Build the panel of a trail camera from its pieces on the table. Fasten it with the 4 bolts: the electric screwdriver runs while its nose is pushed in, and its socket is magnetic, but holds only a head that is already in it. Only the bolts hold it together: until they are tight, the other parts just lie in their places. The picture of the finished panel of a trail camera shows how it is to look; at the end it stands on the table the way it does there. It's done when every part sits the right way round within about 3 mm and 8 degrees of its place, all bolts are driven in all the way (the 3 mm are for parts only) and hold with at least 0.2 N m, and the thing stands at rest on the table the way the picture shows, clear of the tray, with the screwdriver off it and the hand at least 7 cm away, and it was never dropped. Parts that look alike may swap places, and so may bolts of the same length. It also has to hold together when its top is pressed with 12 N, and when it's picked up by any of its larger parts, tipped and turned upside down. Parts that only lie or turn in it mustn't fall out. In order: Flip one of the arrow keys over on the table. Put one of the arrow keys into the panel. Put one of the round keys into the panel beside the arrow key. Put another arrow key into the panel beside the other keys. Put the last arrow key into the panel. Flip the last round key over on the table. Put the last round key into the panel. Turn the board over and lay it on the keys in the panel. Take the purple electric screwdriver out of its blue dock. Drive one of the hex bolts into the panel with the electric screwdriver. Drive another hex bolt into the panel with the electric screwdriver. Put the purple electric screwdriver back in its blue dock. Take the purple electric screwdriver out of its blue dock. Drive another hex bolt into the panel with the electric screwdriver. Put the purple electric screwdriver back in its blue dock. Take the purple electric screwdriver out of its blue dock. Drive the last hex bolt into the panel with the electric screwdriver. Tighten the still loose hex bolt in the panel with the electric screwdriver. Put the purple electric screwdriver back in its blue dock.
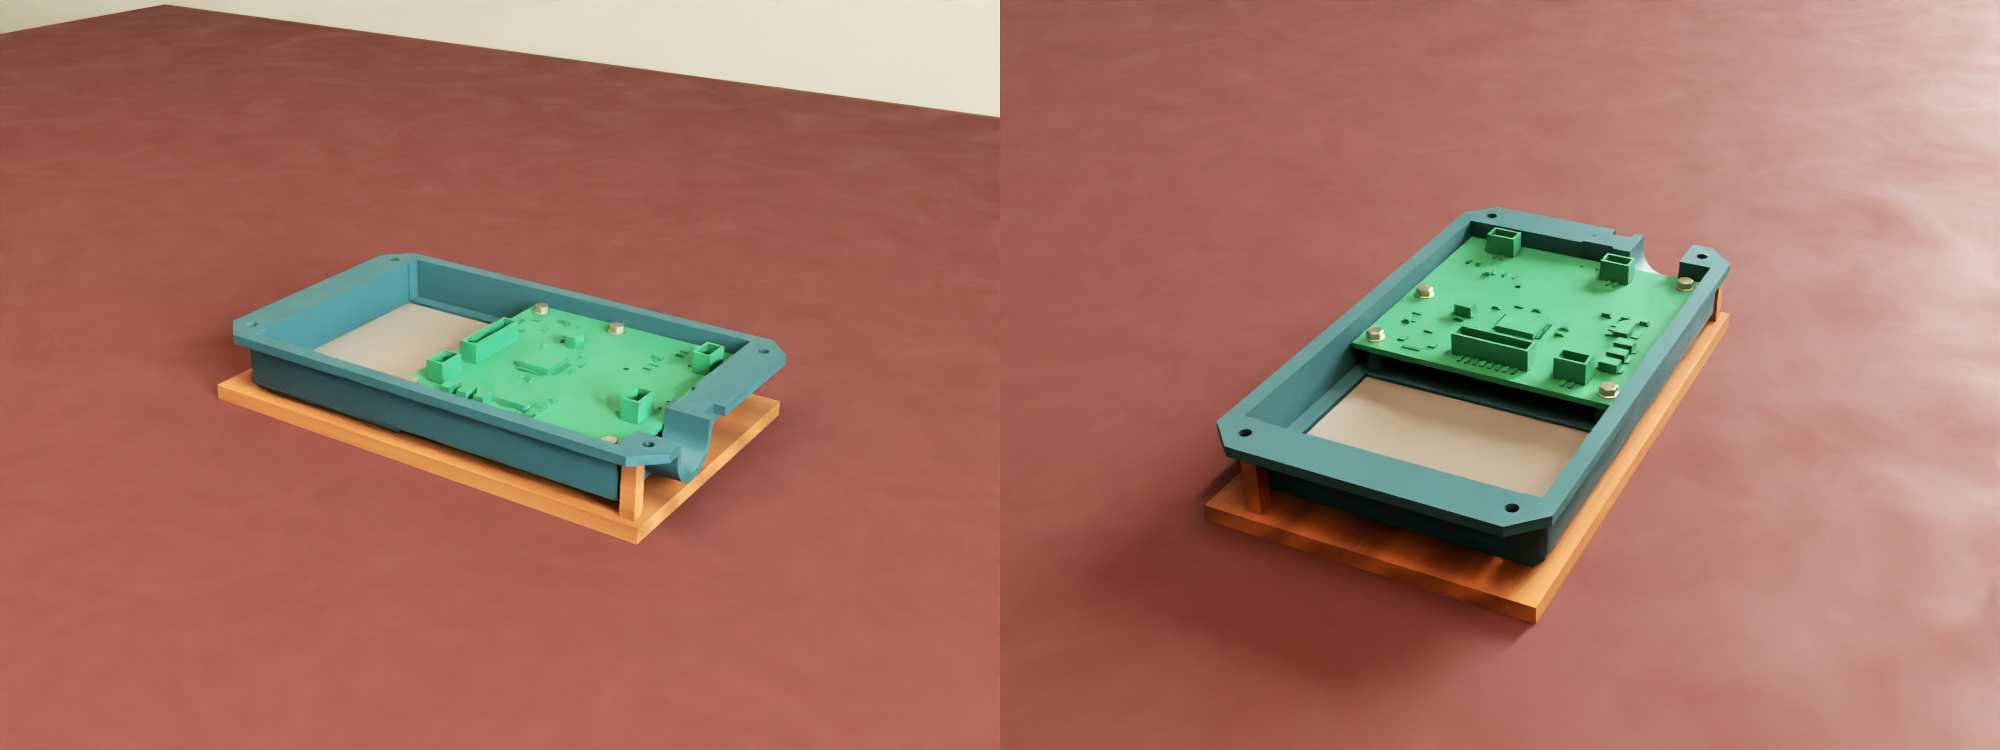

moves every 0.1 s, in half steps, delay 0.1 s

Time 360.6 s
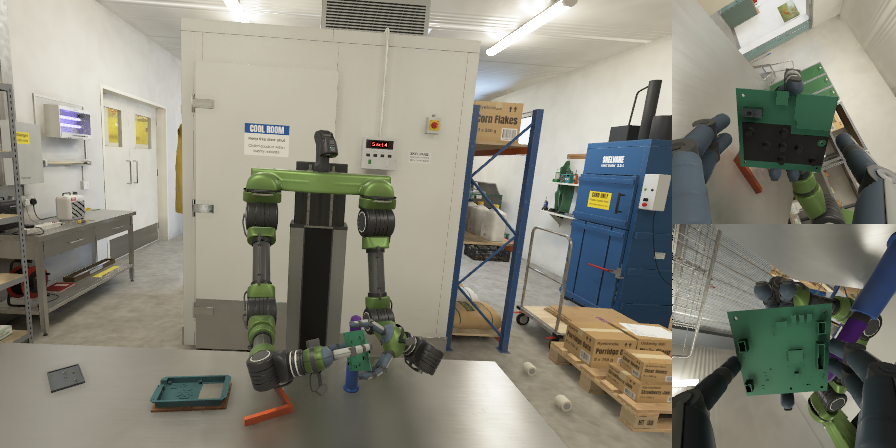C510 R517619469584502555451550572092t500445645i512554647m488554647e443627535 L522620471416500446474413542115t500567645i512434646m488435646e547645575

L554498535t500501500i500499500
L544498531
L535498524
hold
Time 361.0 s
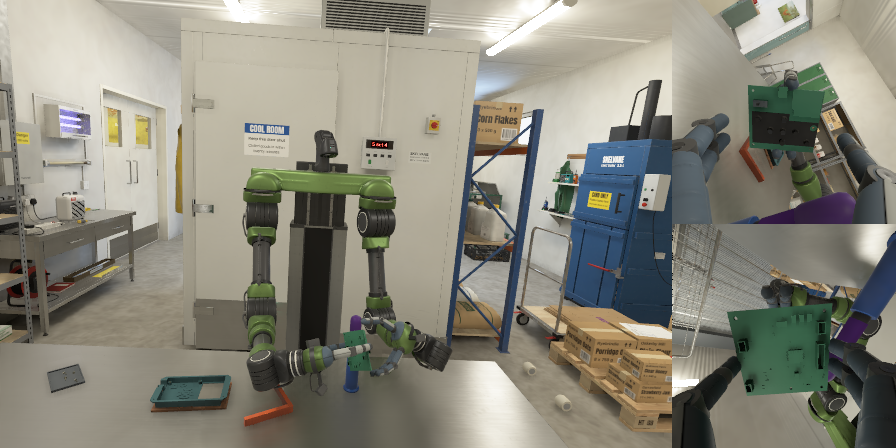C510 R518619469584502555451550572092t500445645i512554647m488554647e443627535 L530620476416500446474413542118t500568645i512433646m488433647e549645578

hold
hold
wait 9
Ri500493500
hold
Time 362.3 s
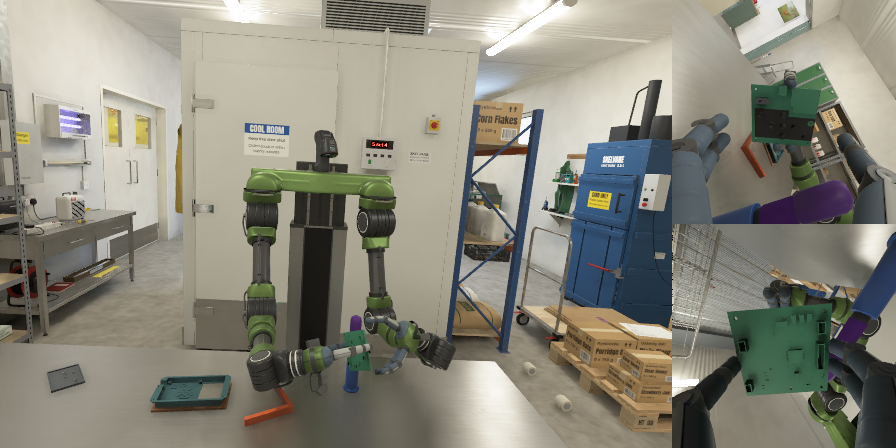C510 R518619469584502555451550572092t500445645i512554647m488554647e443627535 L533620477416500446474413542118t500568645i512433646m488433647e549645578

hold
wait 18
R498498503497500500500
R498498503496500502500
R498500503490500503500
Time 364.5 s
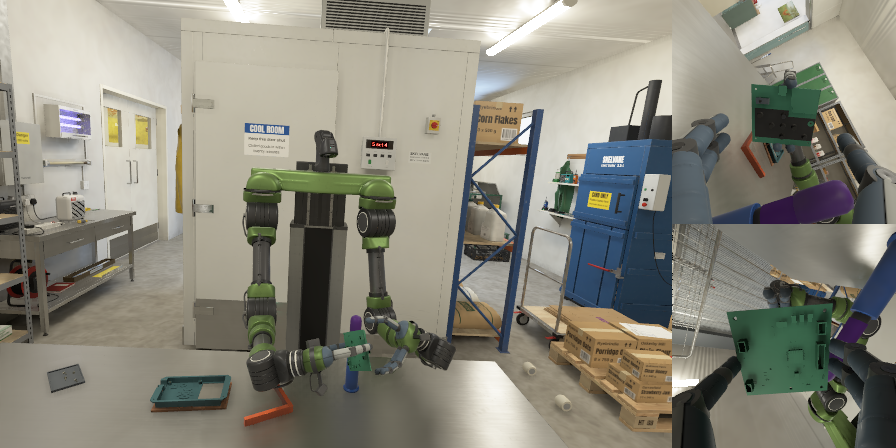C510 R517619469584503555451550572092t500445645i512554646m488554647e443627535 L533620477416500446474413542118t500568645i512433646m488433647e549645578

R499504502486502505500
R497508500478504506500
R497510498471504508500
R497512498466506509500
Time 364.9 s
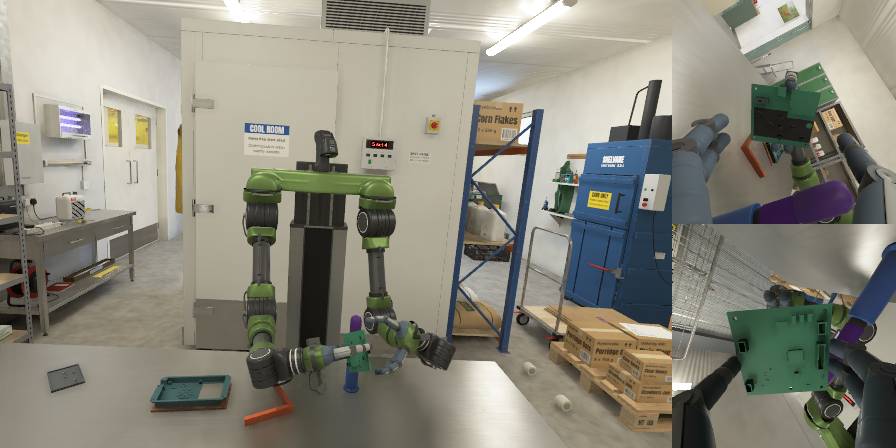C510 R517620469584508554451553569092t500445645i512554646m488554647e443627535 L533620477416500446474413542118t500568645i512433646m488433647e549645578

R496512495462506511500
R494514495460506513500
R493516492460506513500
R490518490460506513500
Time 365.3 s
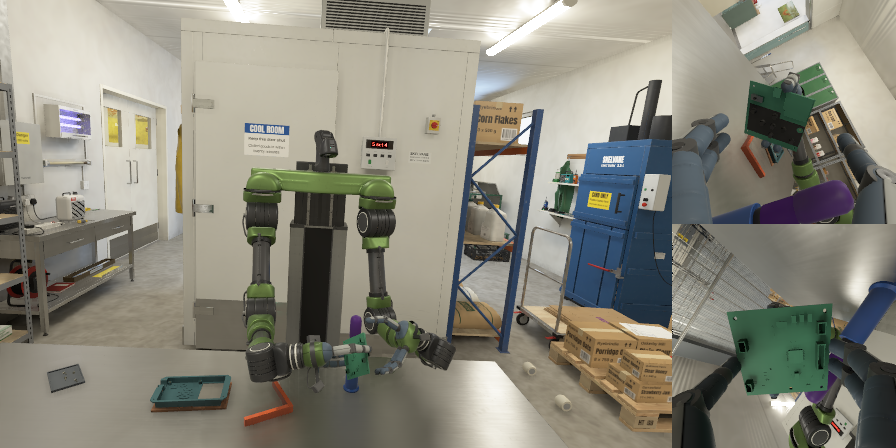C510 R517622468585524548449563558092t500445645i512554646m488554647e442627536 L533620477416500446474413542118t500568645i512433646m488433647e549645578

R491518488460506513500
R490516487460506513500
R488516486460506513500
R486514485459506514500
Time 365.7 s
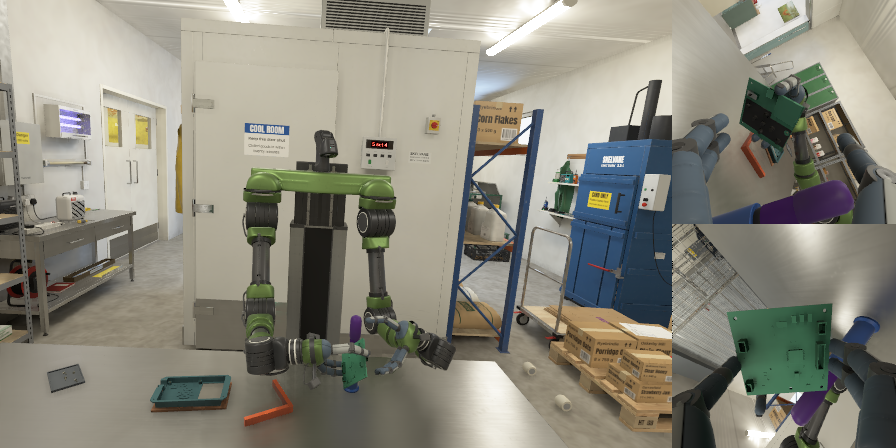C510 R516626465584539538446571545092t500445645i512554646m488554647e442628536 L533620477416500446474413542118t500568645i512433646m488433647e549645578

R485514484459504514500
R484512481459504514500
R483512480459504514500
R484512478462504514500
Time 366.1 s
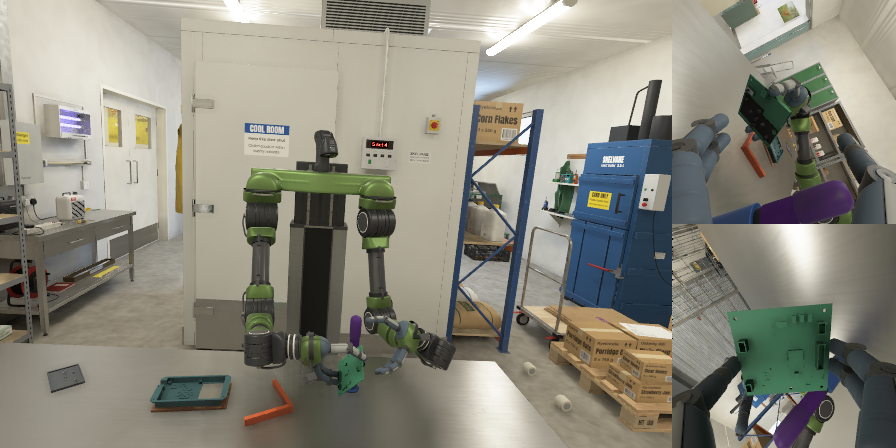C510 R514629462581553525442576529092t500445645i512554646m488554647e441628537 L533620477416500446474413542118t500568645i512433646m488433647e549645578

R482512477462502514500
R481510476461502516500
R479508474459502514500
R479506474459502514500
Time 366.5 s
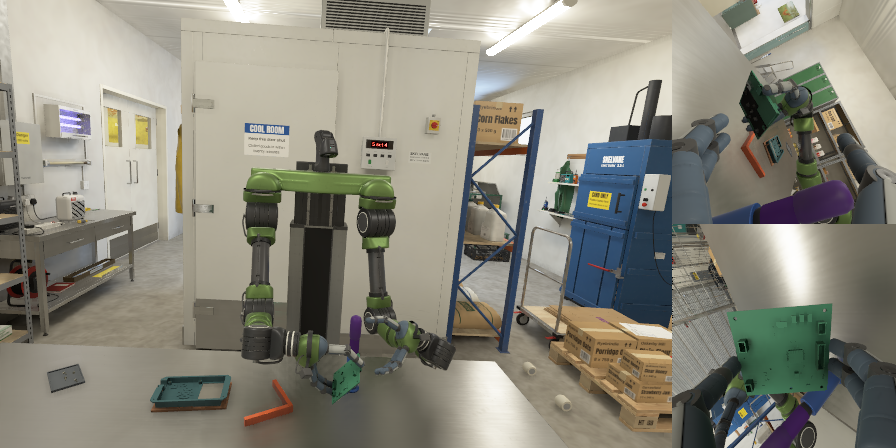C510 R511631457577563511436576514092t500445645i512554646m488554647e441628537 L533620477416500446474413542118t500568645i512433646m488433647e549645578

R478504473461502516500
R479502472461502516500
R477500470461502516500
R474500471460500517500
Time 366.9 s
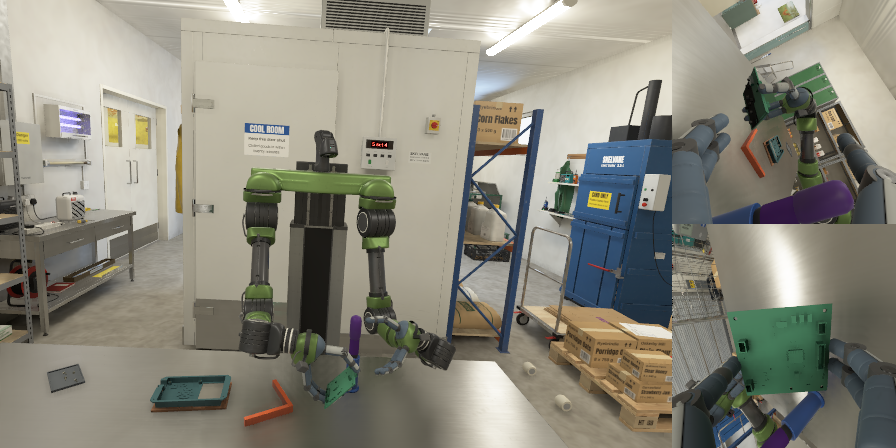C510 R508633452571570495430571498092t500445645i512554646m488554647e440629537 L533620477416500446474413542118t500568645i512433646m488433647e549645578

R474498471460500517500
R474496471460500517500
R473494472462500517500
R473492472461498518500
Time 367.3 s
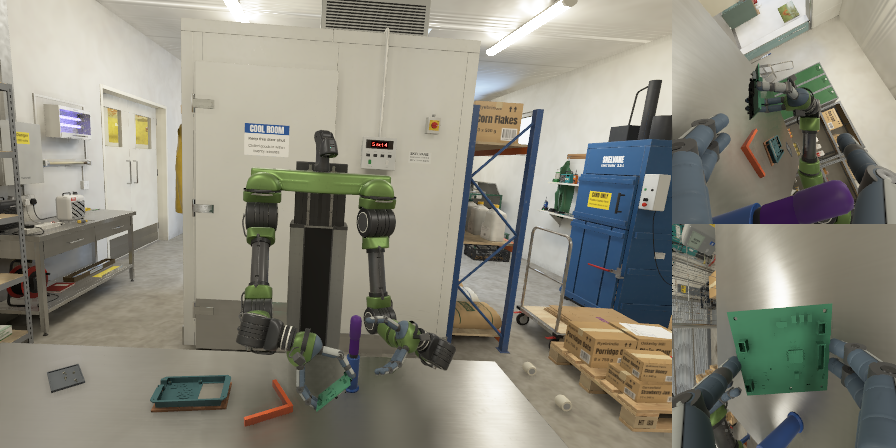C510 R504633447565573478424562483092t500445645i512554646m488554647e440629537 L533620477416500446474413542118t500568645i512433646m488433647e549645578

R472490474461498518500
R473490472461498518500
R472490474463498520500
R474490475463496520500
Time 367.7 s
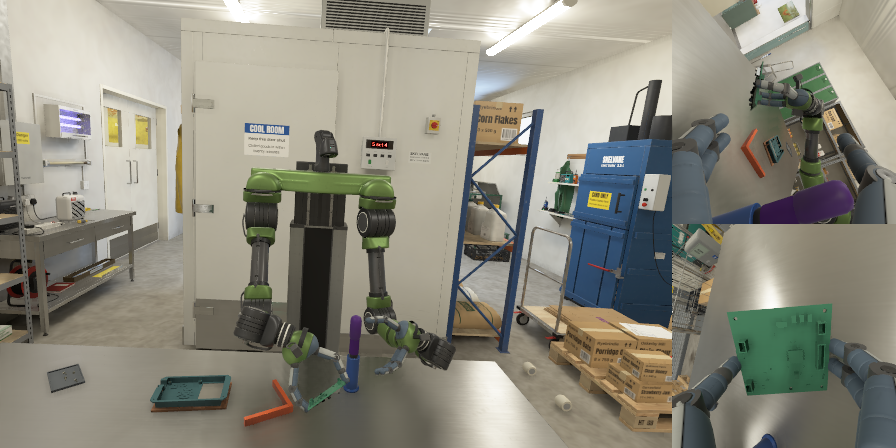C510 R499632442557573462418549470092t500445645i512554646m488554647e439629538 L533620477416500446474413542118t500568645i512433646m488433647e549645578

R474488475463496520500
R474486475463496520500
R471484476463496520500
R471484476463496522500
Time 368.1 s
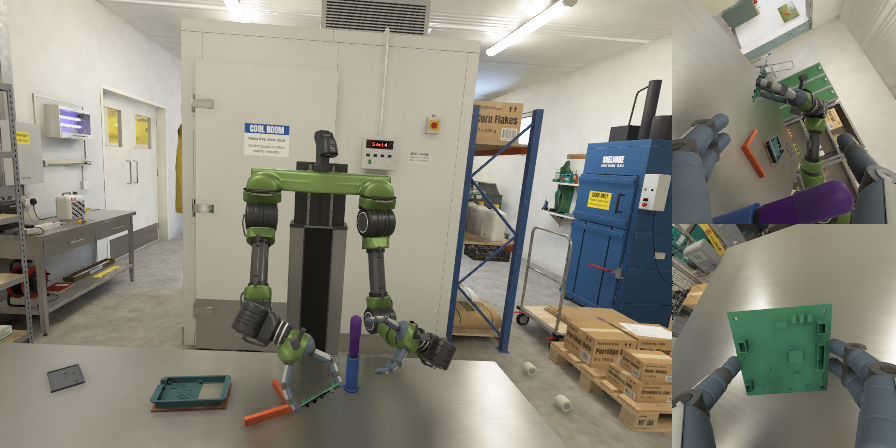C510 R495630437551569448415532459092t500445645i512554646m488554647e439629538 L533620477416500446474413542118t500568645i512433646m488433647e549645578

R471484476463494522500
R470482477465494524500
R468480479466494522500
R470480480465494524500
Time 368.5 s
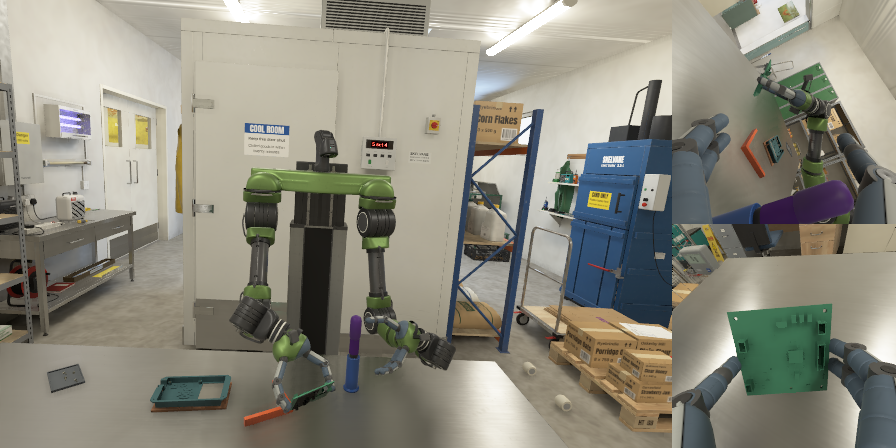C510 R490628432544563436413512452092t500445645i512554646m488554647e438629538 L533620477416500446474413542118t500568645i512433646m488433647e549645578

R469478482465492524500
R470478483466492525500
R471478486466492525500
R472478487468492526500
